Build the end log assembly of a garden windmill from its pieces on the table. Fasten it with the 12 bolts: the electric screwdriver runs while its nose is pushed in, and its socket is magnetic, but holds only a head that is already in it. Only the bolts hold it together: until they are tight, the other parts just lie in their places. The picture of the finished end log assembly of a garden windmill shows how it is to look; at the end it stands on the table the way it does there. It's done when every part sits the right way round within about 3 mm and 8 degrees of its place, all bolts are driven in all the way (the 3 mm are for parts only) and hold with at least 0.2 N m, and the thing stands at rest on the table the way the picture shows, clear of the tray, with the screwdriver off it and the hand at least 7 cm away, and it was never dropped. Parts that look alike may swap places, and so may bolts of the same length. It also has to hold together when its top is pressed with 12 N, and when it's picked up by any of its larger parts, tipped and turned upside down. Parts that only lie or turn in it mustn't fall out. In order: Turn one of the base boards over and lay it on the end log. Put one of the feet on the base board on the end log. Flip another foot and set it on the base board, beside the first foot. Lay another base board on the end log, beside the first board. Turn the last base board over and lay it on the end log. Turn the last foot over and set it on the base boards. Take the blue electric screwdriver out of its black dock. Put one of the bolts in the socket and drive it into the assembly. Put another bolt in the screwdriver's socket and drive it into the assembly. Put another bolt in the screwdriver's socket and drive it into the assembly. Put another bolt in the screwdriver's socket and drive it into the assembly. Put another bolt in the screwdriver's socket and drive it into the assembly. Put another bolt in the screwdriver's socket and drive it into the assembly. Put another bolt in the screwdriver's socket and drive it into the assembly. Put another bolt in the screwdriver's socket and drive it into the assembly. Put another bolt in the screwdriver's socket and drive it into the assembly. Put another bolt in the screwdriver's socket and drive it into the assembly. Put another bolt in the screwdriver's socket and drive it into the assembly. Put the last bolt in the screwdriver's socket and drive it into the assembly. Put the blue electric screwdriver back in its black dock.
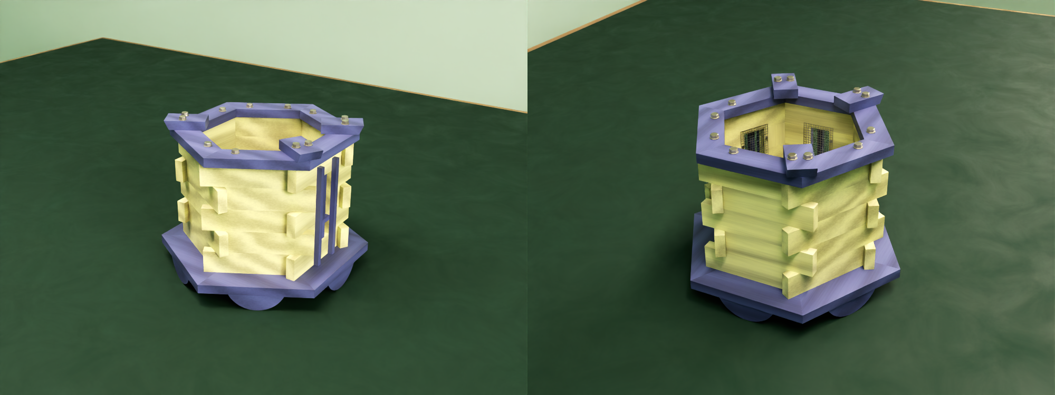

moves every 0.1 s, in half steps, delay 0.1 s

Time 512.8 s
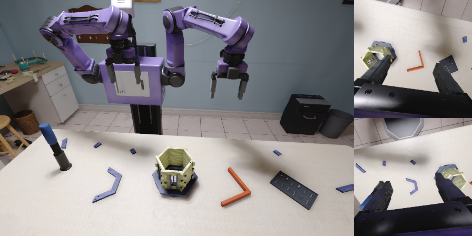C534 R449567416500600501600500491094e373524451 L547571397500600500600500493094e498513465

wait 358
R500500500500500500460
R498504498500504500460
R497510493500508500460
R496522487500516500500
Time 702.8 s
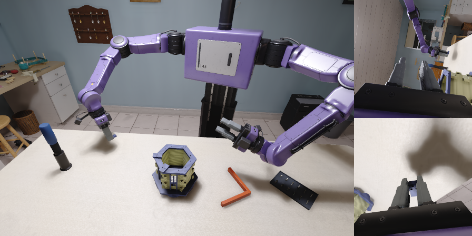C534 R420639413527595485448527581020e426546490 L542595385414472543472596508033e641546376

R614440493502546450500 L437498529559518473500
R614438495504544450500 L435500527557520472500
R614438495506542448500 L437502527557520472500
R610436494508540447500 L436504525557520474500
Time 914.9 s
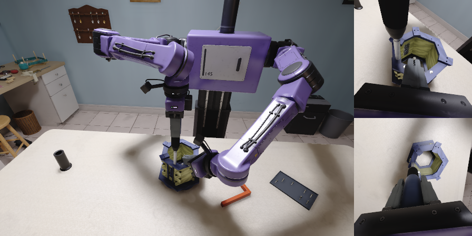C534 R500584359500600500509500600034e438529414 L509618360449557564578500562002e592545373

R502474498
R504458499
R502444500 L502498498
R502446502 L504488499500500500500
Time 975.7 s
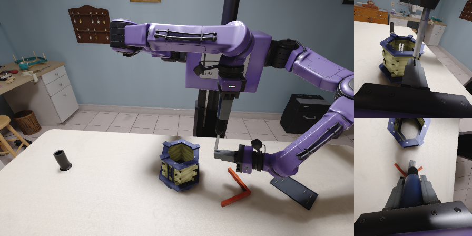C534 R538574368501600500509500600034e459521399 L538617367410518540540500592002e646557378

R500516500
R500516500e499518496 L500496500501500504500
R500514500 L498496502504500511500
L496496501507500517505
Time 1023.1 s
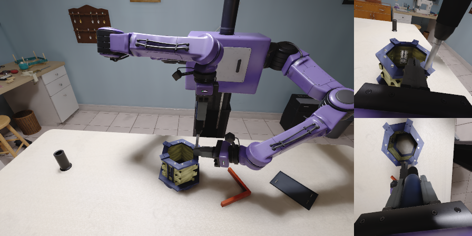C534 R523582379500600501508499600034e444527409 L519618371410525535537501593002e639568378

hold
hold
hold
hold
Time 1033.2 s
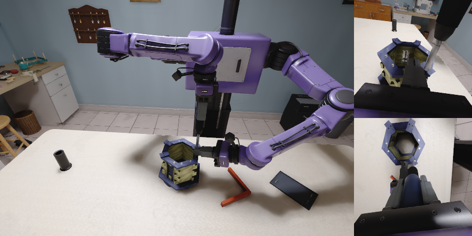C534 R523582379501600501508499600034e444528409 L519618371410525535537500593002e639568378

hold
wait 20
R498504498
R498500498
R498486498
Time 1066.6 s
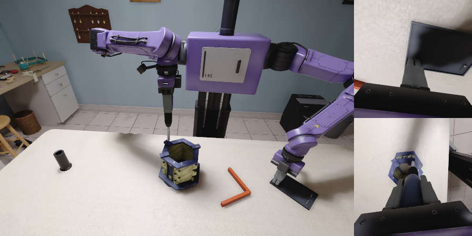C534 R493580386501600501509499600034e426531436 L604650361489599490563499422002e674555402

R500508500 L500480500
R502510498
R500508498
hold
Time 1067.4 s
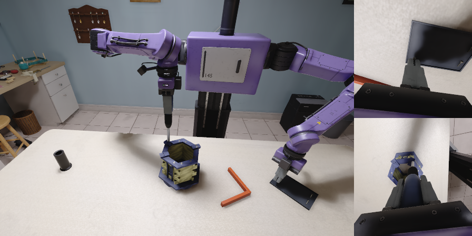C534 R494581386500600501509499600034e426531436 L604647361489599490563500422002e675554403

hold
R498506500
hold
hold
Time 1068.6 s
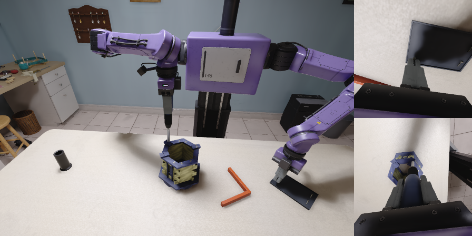C534 R493581386501600501509499600034e426531436 L604646361489599490563500422002e675554403

L454458507513470518500
L433440512520458525500
L415428511530448531500
L405424510535442534500
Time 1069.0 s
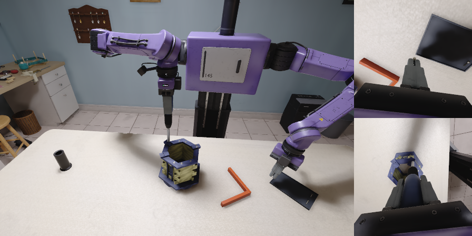C534 R493581386500600501509499600034e426531436 L597639362480598495574512434002e675552402

L399424511541440535500e485494478
L397426513543440535500
R502504500 L399430515548440532500
L400436517550442530500
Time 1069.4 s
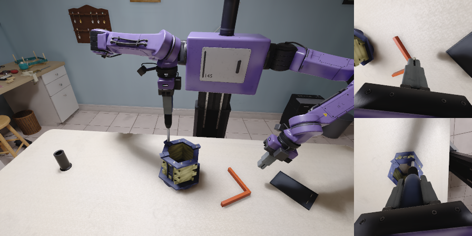C534 R493581386500600501509499600034e426532436 L581627364461592507586539468002e673551399

L400444517554444528500
L398450517557446527500e470510469
L399456513561448525500
L399462513563452524500
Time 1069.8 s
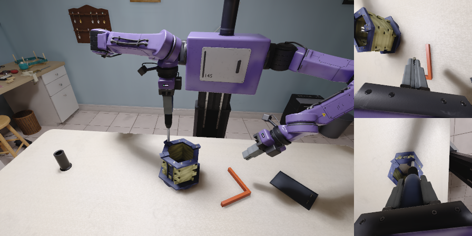C534 R494581386500600500509500600034e426531436 L565618366443580518582556511002e668550393

R500506500 L399468511565454522500
L397472513566456520500
L399476513570460517500e451536464
L399480513573462515500
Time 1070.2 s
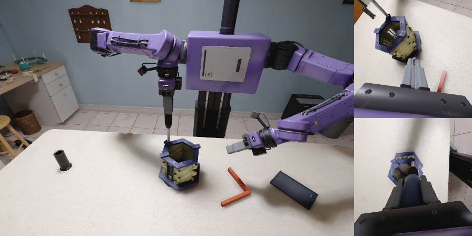C534 R494581386500600500509500600034e426531436 L548612368428564528567553551002e661553387

L403484512575466513500
L405490512575470513500
L409500510573474511500e438562482
L415508511567480510500
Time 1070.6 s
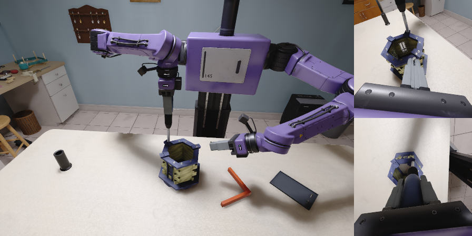C534 R494581386500600500509500600034e426532436 L533610370418544537552529581002e652560382

L430516508555484508500
L448524506543488507500
L469534501528492504500
L486536500
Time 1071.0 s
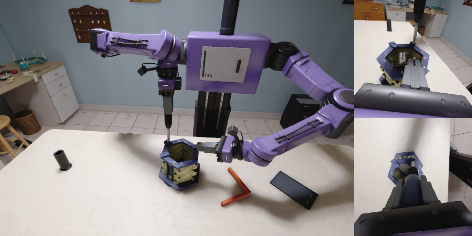C534 R494581386500600500509500600034e426531436 L521613371413528541544504590002e643570380

R502504500 L494532497
L498524500
R502506500 L498516500
L498510500
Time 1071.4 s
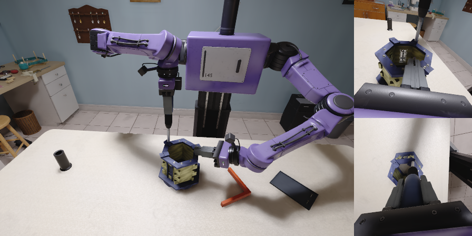C534 R494581386500600500509500600034e426531436 L520618371413526541543500590002e640574380

R500508500
R500510498
hold
R500510498
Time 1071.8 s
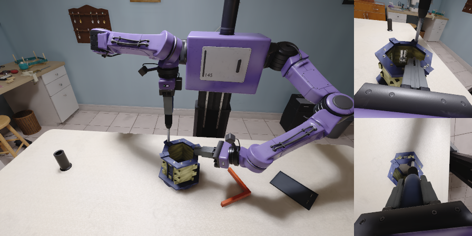C534 R494582387499600500509500600034e426531436 L520618371412525541543501590002e639574381

R500510500
hold
hold
hold
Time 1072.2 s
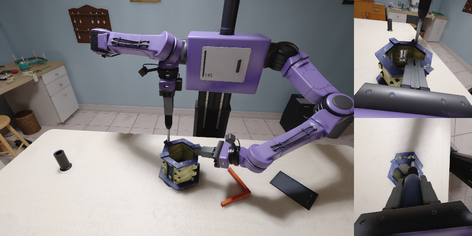C534 R494582387499600500509500600034e426531436 L520618371412525541543501590002e639574381

R498508498
hold
hold
hold
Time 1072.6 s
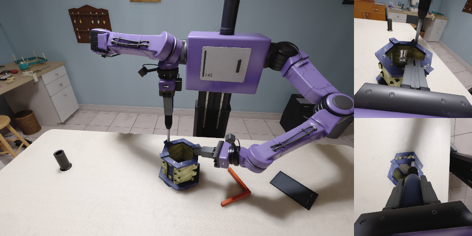C534 R494582387500600500509500600034e426531436 L520618371412525541543501591002e639574381

hold
hold
hold
hold
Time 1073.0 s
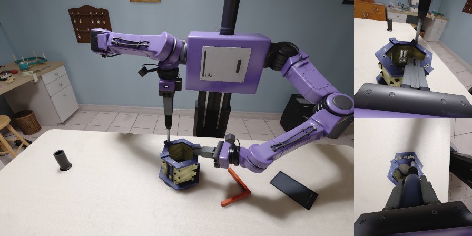C534 R494582387500600500508500600034e426531436 L520618371412525541543501591002e639574381

hold
hold
hold
hold
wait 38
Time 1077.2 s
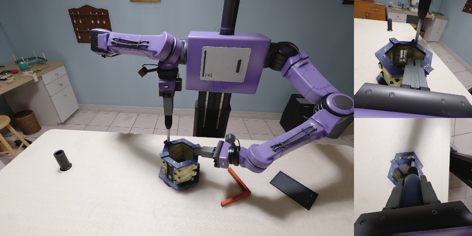C534 R494582387500600500509500600034e426531436 L520618371412525541543501591002e639574381

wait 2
R500506500
R500500498
R500490498
R500474500
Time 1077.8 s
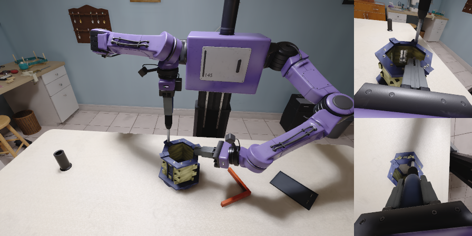C534 R494582387500600500509500600034e426531436 L520618371412525541543501590002e639574381

R504458499
R515444494 L498506500
R532444489 L500498500
R558458476 L502488498500502498500
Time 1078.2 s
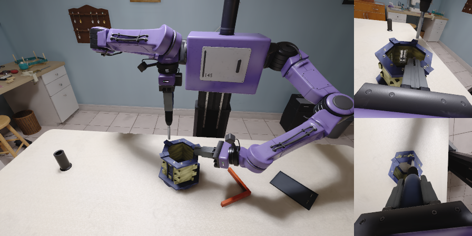C534 R494577386501600501509499600034e426529435 L520618371412525541543501590002e639574381

R582474468 L510474498500504500500
R599488460 L529462496502510502500e518486499
R608496458 L549462495501516504500
R610500458 L568480494503524507500
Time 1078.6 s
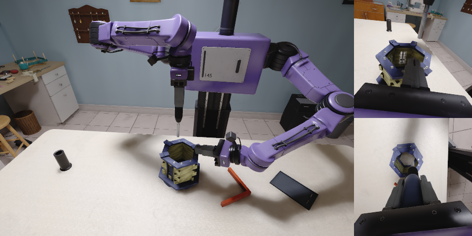C534 R505571382500600501509499600034e433524424 L521614371413525543544500590002e641572380

R609502460498500498500 L576500489505528507500
R607504462 L573524489505528507500
R603504461 L560536489505524507500
R592504465 L542536492503516505500
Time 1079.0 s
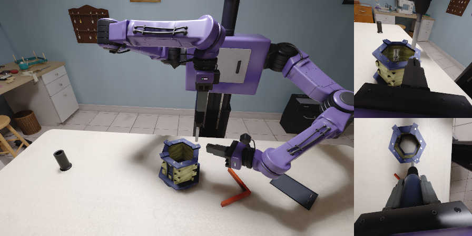C534 R523571375500600501509499600034e446521410 L533613369419521555556500583002e644572381

R577502471 L525528496502510502500
R556500480
R534500489 L504506501500502500500
R517500494
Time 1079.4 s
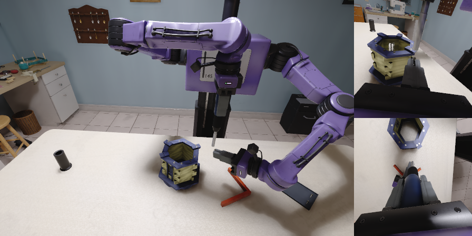C534 R537572370501600501509499600034e458520401 L538618368423519561562500578002e642574381

L500500502
hold
hold
hold
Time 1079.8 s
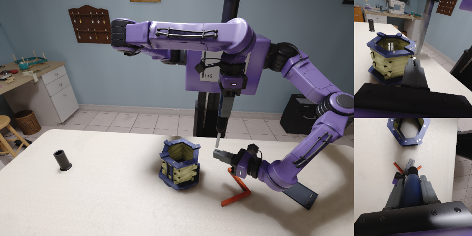C534 R540572369501600500509499600034e460520400 L538618368423519561562500578002e642574381

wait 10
R498502502
R496506501
R494512501
R496518501
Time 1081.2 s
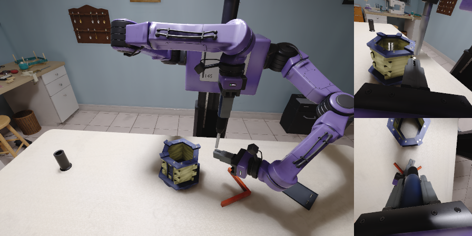C534 R539573369501600500509500600034e460521400 L538618368423519561562500578002e642574381

R498518502
R499518504
R500514502
R500516500
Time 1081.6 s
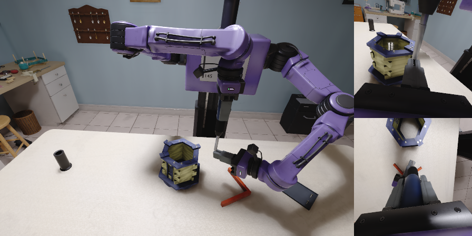C534 R539576369501600500509500600034e459522400 L538618368423519561562500578002e642574381

R500516500 L498494500503500507500e495514507
L498494500508500511500
L496494501513500518505
R502506500 L496496501515500519500
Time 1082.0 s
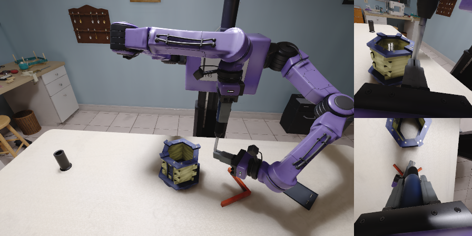C534 R539578369501600501509499600033e459523399 L538619368423516562562500578001e641575382

R502500500 L496496501512500516500
R502494500
R502494500
hold
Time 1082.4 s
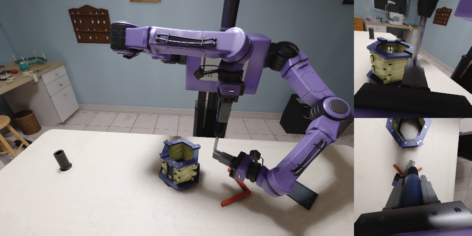C534 R539577369500600501509499600034e460522399 L538619368422506562563500578002e639579383

hold
hold
L498498502
R502500500
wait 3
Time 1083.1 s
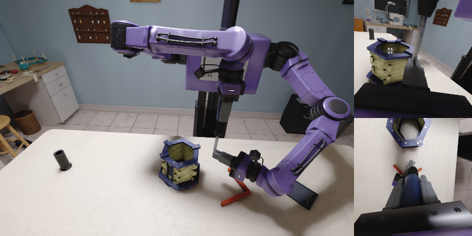C534 R539577369500600501509499600034e460522399 L538618368422506562563500578002e639579383

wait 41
L500500502500500500515
L500500502500500500509
R502498500 L500500502
R500494500 L500500500
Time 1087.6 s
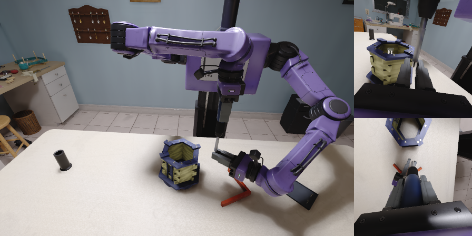C534 R539577369501600500509500600034e460522399 L538618368422506563563501578011e639579383

R500490502
R500484502 L507498495
R497476504 L514498490
R489468504 L531500480492500501500
